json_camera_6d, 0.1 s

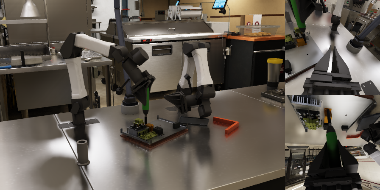R 13 33 1395, 60 80 -3, 37 -25 89, 30. L 119 10 1546, -98 19 -6, -11 -27 96, 9. Camera 1307, -2 -96 -26
{"right": {"position": [0.013, 0.033, 1.395], "rotation": [-0.710, 0.544, 0.447, 0.374, -0.246, 0.894], "gripper": 0.030}, "left": {"position": [0.119, 0.010, 1.546], "rotation": [-0.165, -0.944, -0.287, -0.111, -0.271, 0.956], "gripper": 0.009}}

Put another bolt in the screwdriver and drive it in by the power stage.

{"right": {"position": [0.013, 0.035, 1.395], "rotation": [-0.712, 0.542, 0.447, 0.374, -0.246, 0.894], "gripper": 0.020}, "left": {"position": [0.119, 0.010, 1.546], "rotation": [-0.166, -0.944, -0.284, -0.110, -0.269, 0.957], "gripper": 0.009}}
